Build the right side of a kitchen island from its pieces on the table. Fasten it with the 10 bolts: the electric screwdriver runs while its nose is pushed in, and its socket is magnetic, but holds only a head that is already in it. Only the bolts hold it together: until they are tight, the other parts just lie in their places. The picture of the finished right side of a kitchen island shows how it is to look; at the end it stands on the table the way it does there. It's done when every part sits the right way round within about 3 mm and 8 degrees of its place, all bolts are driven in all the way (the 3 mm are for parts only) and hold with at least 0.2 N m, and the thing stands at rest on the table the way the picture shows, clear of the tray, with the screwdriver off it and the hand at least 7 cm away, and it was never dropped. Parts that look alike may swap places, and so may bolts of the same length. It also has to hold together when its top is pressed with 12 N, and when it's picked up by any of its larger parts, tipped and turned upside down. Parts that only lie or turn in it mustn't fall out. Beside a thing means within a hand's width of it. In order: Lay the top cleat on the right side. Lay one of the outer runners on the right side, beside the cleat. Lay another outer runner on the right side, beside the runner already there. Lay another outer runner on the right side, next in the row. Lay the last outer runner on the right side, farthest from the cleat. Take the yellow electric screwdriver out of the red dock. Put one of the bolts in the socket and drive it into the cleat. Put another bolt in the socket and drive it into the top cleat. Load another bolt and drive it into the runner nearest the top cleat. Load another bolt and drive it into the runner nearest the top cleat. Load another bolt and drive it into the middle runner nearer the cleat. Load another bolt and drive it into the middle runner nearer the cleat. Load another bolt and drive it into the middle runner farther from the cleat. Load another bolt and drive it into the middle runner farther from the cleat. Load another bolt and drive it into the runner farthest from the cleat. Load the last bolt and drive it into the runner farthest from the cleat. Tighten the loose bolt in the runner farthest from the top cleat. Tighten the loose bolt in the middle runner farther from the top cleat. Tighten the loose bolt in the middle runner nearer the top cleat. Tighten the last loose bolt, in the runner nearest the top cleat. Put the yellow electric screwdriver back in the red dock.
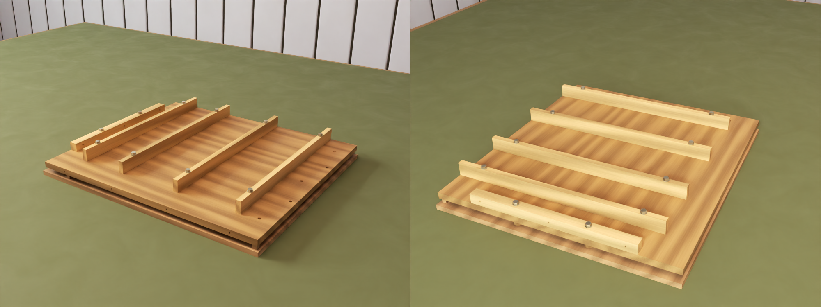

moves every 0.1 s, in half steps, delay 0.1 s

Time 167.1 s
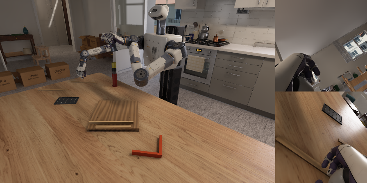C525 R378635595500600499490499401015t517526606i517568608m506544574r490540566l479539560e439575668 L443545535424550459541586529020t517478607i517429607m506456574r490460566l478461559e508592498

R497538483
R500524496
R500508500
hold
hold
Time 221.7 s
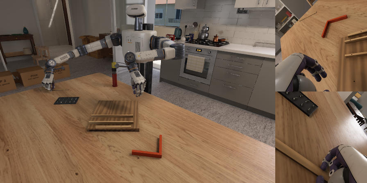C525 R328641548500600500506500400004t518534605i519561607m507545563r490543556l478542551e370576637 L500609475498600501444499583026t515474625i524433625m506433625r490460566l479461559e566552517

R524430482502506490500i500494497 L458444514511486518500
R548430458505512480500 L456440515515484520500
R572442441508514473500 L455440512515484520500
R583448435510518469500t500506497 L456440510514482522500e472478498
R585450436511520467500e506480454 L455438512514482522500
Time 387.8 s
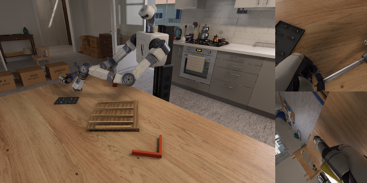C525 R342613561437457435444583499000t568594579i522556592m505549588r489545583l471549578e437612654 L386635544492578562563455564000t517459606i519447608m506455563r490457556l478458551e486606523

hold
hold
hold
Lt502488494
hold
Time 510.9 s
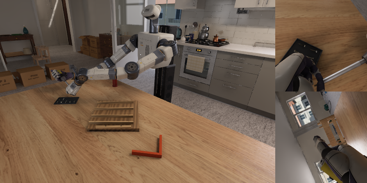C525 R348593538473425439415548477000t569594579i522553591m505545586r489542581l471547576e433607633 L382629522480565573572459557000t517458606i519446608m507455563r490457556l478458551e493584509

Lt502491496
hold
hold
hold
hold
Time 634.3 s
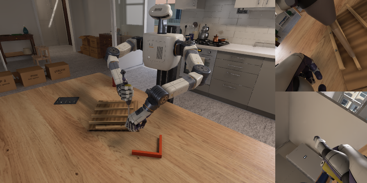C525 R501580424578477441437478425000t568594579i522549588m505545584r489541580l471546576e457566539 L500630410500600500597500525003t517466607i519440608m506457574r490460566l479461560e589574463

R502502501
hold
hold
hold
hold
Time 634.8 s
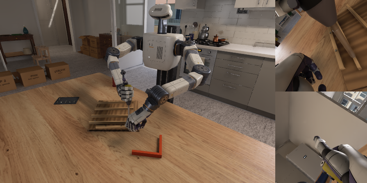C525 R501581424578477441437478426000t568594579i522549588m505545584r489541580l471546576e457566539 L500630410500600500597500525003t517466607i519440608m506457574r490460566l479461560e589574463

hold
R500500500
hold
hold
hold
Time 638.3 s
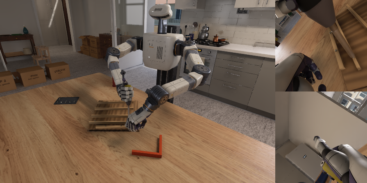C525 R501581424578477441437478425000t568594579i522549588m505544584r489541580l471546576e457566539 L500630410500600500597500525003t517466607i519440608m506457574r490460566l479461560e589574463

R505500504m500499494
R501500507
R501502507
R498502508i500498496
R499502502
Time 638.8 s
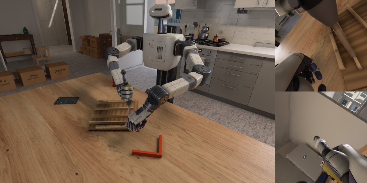C525 R501581425578477441437477426000t568594579i522549588m505544584r489541580l471546576e456566539 L500630410500600500597500525003t517466607i519440608m506457574r490460566l479461560e589574463

R499502497
R501502494
hold
hold
hold
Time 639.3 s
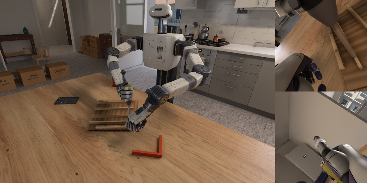C525 R501581424578478441437478425000t568594579i522549588m505544584r489541580l471546576e456566539 L500630410500600500597500525003t517466607i519440608m506457574r490460566l479461560e589574463

hold
hold
hold
hold
hold
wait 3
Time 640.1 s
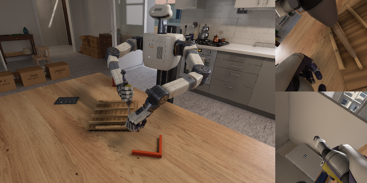C525 R501581424578478441437478425000t568594579i522549588m505544584r489541580l471546576e456566539 L500630410500600500597500525003t517466607i519440608m506457574r490460566l479461560e589574463

hold
hold
hold
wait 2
R501504498
R501506498e509502495
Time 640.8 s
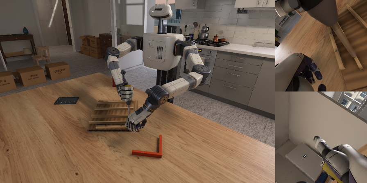C525 R501581424578478441437478425000t568594579i522549588m505544584r489541580l471546576e456566539 L500630410500600500597500525003t517466607i519440608m506457574r490460566l479461560e589574463

R503508499
R503508499
R503510499
hold
R501508498
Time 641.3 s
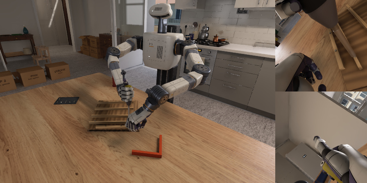C525 R502582424578478441437478425000t568594579i522549588m505544584r489541580l471546576e457566539 L500630410500600500597500525003t517466607i519440608m506457574r490460566l479461560e589574463

hold
hold
hold
hold
hold
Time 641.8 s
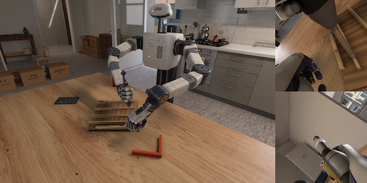C525 R502582424578478441437477425000t568594579i522549588m505544584r489541580l471546576e458566539 L500630410500600500597500525003t517466607i519440608m506457574r490460566l479461560e589574463

hold
hold
hold
hold
hold
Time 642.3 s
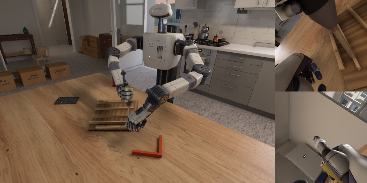C525 R502582424578478441437477425000t568594579i522549588m505544584r489541580l471546576e458566539 L500630410500600500597500525003t517466607i519440608m506457574r490460566l479461560e589574463

hold
hold
hold
hold
hold
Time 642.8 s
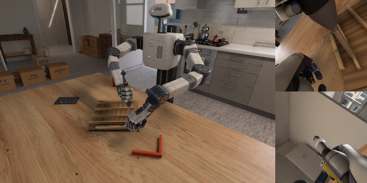C525 R502582424578478441437477425000t568594579i522549588m505544584r489541580l471546576e458566539 L500630410500600500597500525003t517466607i519440608m506457574r490460566l479461560e589574463

hold
hold
hold
hold
hold
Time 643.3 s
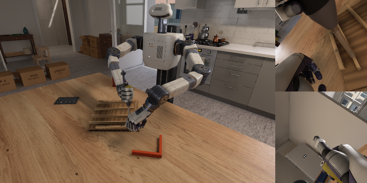C525 R502582424578478441437477425000t568594579i522549588m505544584r489541580l471546576e458566539 L500630410500600500597500525003t517466607i519440608m506457574r490460566l479461560e589574463

hold
hold
hold
hold
hold
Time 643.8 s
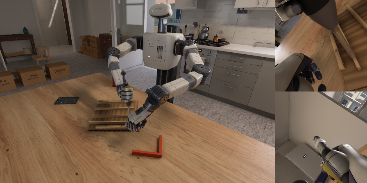C525 R502582424578478441437477425000t568594579i522549588m505544584r489541580l471546576e458566539 L500630410500600500597500525003t517466607i519440608m506457574r490460566l479461560e589574463

hold
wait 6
R502508501
R501512498e502520501
hold
hold
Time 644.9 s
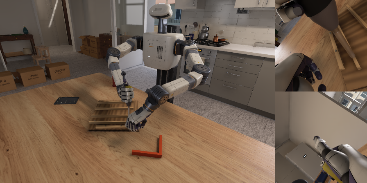C525 R502583424578478441437477425000t568594579i522549588m505544584r489541580l471546576e457568539 L500630410500600500597500525003t517466607i519440608m506457574r490460566l479461560e589574463

Re500516504
R500508500
hold
hold
hold
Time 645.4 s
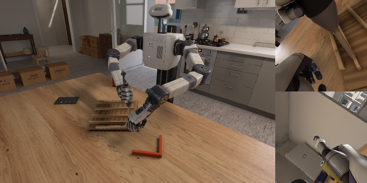C525 R502583424578478441437477425000t568594579i522549588m505544584r489541580l471546576e457569539 L500630410500600500597500525003t517466607i519440608m506457574r490460566l479461560e589574463

R500508500
hold
hold
Ri500498496
hold
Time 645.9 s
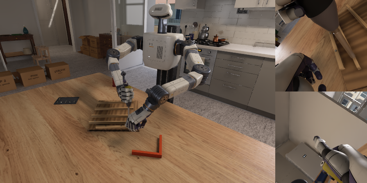C525 R501583424578478441437477425000t568594579i522549588m505544584r489541580l471546576e457569539 L500630410500600500597500525003t517466607i519440608m506457574r490460566l479461560e589574463

hold
hold
R501508498
hold
hold
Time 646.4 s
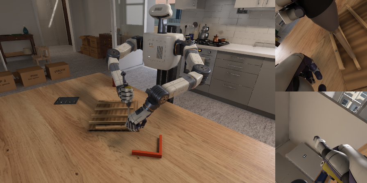C525 R501583424578478441437477425000t568594579i522549588m505544584r489541580l471546576e457569539 L500630410500600500597500525003t517466607i519440608m506457574r490460566l479461560e589574463

hold
R500508500
hold
hold
hold
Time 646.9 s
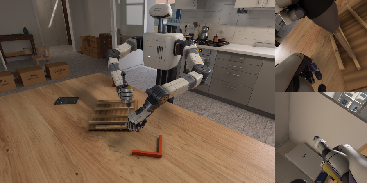C525 R502583424578478441437477425000t568594579i522549588m505544584r489541580l471546576e457569539 L500630410500600500597500525003t517466607i519440608m506457574r490460566l479461560e589574463

hold
hold
hold
hold
hold
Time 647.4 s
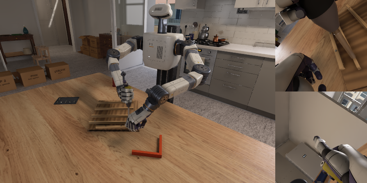C525 R501583424578478441437477425000t568594579i522549588m505544584r489541580l471546576e457569539 L500630410500600500597500525003t517466607i519440608m506457574r490460566l479461560e589574463

hold
hold
hold
hold
hold
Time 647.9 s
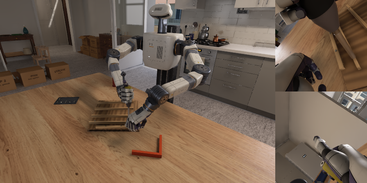C525 R501583424578478441437477425000t568594579i522549588m505544584r489541580l471546576e457569539 L500630410500600500597500525003t517466607i519440608m506457574r490460566l479461560e589574463

hold
hold
Ri500498495m500499494r500500495l500499498
hold
R500506500
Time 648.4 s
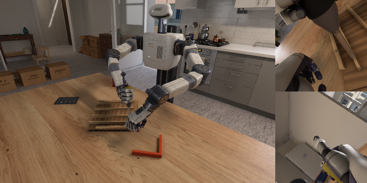C525 R501583424578478441437477425000t568594579i522548587m505544583r489541580l471546576e457569539 L500630410500600500597500525003t517466607i519440608m506457574r490460566l479461560e589574463

hold
hold
R500502500
R497498501
R491496500500500491500
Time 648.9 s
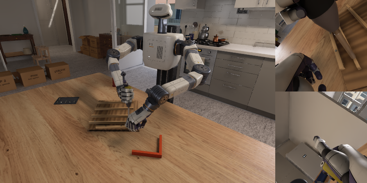C525 R501583424578478441437477425000t568594579i522548587m505544583r489541580l471546576e457569539 L500630410500600500597500525003t517466607i519440608m506457574r490460566l479461560e589574463

R479496502500500485500
R462498500500502476500
R448500498500502467500
R439504498501500461500
R435506498501500459500
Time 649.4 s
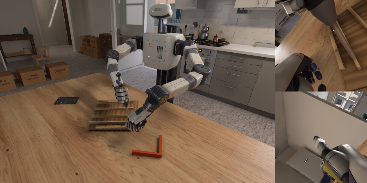C525 R492582424572464441434490426000t568594579i522548587m505544583r489541580l471546576e456572541 L500630410500600500597500525003t517466607i519440608m506457574r490460566l479461560e589574463

R435510498501500459500
R444512498502500463500 L500502500
R456512500500500471500
R471508500501500478500
R485504500
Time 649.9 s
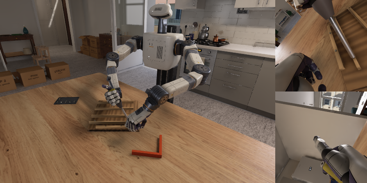C525 R479583424561447441434507426000t568594579i522548587m505544583r489541580l471546576e456576542 L500630410500600500597500525003t517466607i519440608m506457574r490460566l479461560e589574463

R494498499502500492500
R500492500
R503488499
R503486499
hold
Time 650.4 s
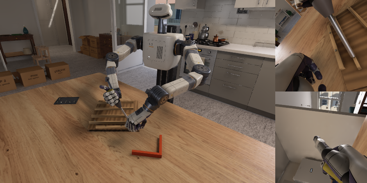C525 R478582424559445441434509425000t568594579i522548587m505544583r489541580l471546576e455576542 L500630410500600500597500525003t517466607i519440608m506457574r490460566l479461560e589574463

hold
hold
hold
hold
hold
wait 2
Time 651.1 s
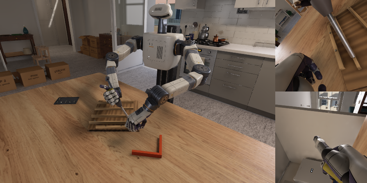C525 R478581424559445441434510426000t568594579i522548587m505544583r489541580l471546576e455575542 L500630410500600500597500525003t517466607i519440608m506457574r490460566l479461560e589574463

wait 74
R499496502 L499498502
R496476505500502500500 L490496507500494500500
R485460509502504496500e473474512 L480492510500488500500
R457470517505512485500 L467488518500480500500
R427502530507520475500 L459484523500474500500
R409532539511526467500 L451482530500470500500
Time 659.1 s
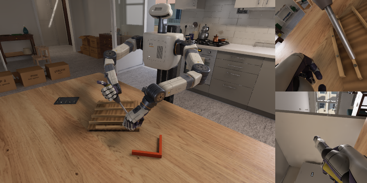C525 R471577426549442435430517431000t568594579i522548587m505544583r489541580l471546576e449574547 L495628413500600500593500536003t517466607i519440608m506457574r490460566l479461560e587572463

R406540542511528466500e460524543 L446480530500466500500
R409542544511528466500 L445480532500464500500
R408540546510528465500 L444478531500464500500
R405542544510528465500 L445480529500464500500
R402538541510528465500e473514534 L448482527500466500500
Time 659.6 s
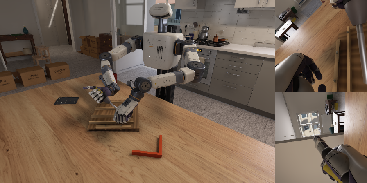C525 R447587436515439423425544450000t568594579i522548587m505544583r489541580l471546576e440580557 L482624420500600500579500561003t517466607i519440608m506457574r490460566l479461560e579569463

R405538540510528465500 L457486522500470500500
R406534540510528465500 L465488519498476499500
R410534542510528465500 L474488514498482499500
R409532544511528466500 L477490511500486500500
R410532542511528466500
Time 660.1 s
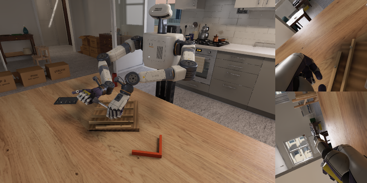C525 R423597446480446418432568472000t568594579i522548587m505544583r489541580l471546576e435582565 L473621424500600500566500575003t517466607i519440608m506457574r490460566l479461560e570568465

R413526535511526467500e484492519
R433524526508520473500
R451516519505514480500
R473510512503508488500
hold
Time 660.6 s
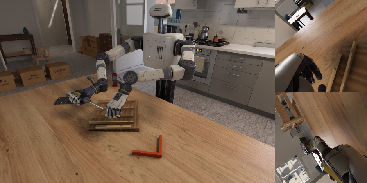C525 R407602453458456420443581485000t568594579i522548587m505544583r489541580l471546576e432582569 L473621425500600500565500576003t517466607i519440608m506457574r490460566l479461560e569568465

hold
hold
hold
hold
B500497497
B498486484
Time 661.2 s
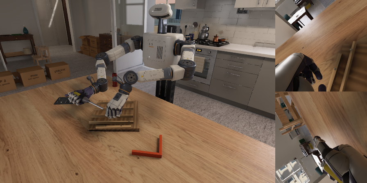C525 R407602453458456420443581485000t568594579i522548587m505544583r489541580l471546576e432581569 L473621425500600500565500576003t517466607i519440608m506457574r490460566l479461560e569568465

B495471466
L492496507498500499500 B493458451
B494454446
R496498505499500497500 B496460452
B498475470
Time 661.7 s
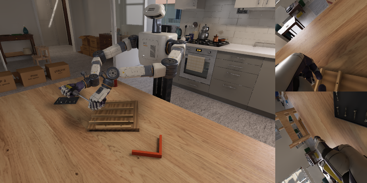C525 R375603488447456427442581494000t568594579i522548587m505544583r489541580l471546576e417581603 L437620451500600500575500566003t517466607i519440608m506457574r490460566l479461560e535568478

B500488486
B500486483
L504502495 B500472466
B501458451
B502453446
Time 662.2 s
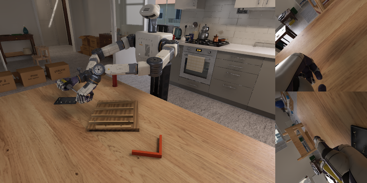C525 R359602511440456433441581499000t568594579i522548587m505544583r489541580l471546576e408581624 L416621468499600501581500558003t517466607i519440608m506457574r490460566l479461560e514568488

B503461454
B503476471
hold
hold
hold
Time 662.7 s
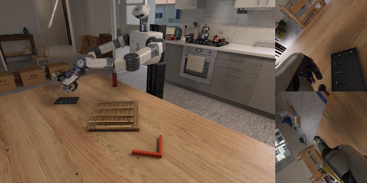C525 R337602544433456440442581505000t568594579i522548587m505544583r489541580l471546576e402581644 L390621495500600500587500549003t517466607i519440608m506457574r490460566l479461560e495568499

hold
hold
hold
hold
hold
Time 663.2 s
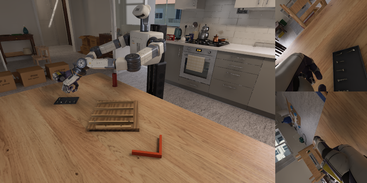C525 R338602543433456440442581506000t568594579i522548587m505544583r489541580l471546576e402581643 L390621494500600500587500549003t517466607i519440608m506457574r490460566l479461560e495568499

hold
hold
hold
hold
R500506500
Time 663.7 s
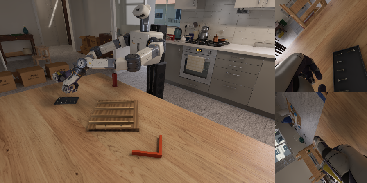C525 R338602543433456440442581506000t568594579i522548587m505544583r489541580l471546576e402581643 L390621494500600500587500549003t517466607i519440608m506457574r490460566l479461560e495568499

R499528502
R497550505
R497556505
R497542505
R501524503
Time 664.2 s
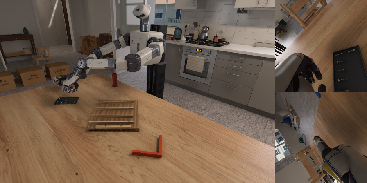C525 R337612544433456440442581505000t568594579i522548587m505544583r489541580l471546576e404586642 L390621494500600500587500549003t517466607i519440608m506457574r490460566l479461560e495568499

hold
hold
R500498500
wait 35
L495508502499502502500
L482522505499508502500
